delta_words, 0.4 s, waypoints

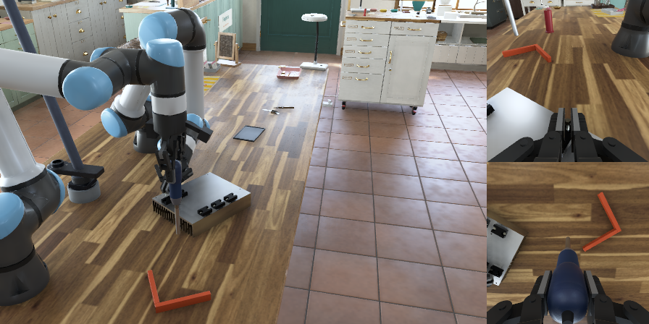R -164 492 920, -1 100 -1, -23 -2 -97, 34. L -233 685 1177, -21 37 -91, -97 1 22, 6. Camera 781, 0 46 89, 100 0 0

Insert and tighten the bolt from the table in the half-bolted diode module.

R up 1 tipaway 0 close 10 L down 1 near 3 tipaway 0 close 2
